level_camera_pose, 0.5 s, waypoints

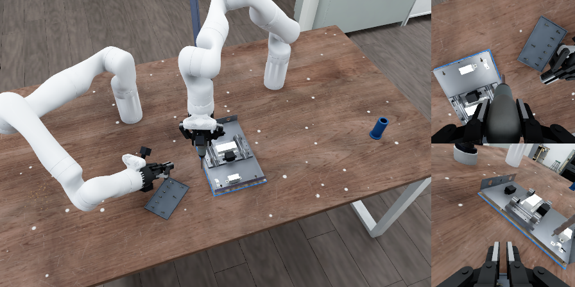R -158 1014 699, 59 48 65, 80 -32 -50, 8. L -33 867 698, 0 100 -1, -100 0 2, 34. Camera 1096, 1 78 62, 100 -1 0
R461754425559548565580468450008 L492717424500600499400500502034

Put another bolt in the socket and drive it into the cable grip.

R461756421543577547587451502009 L505724417500600499400500502000
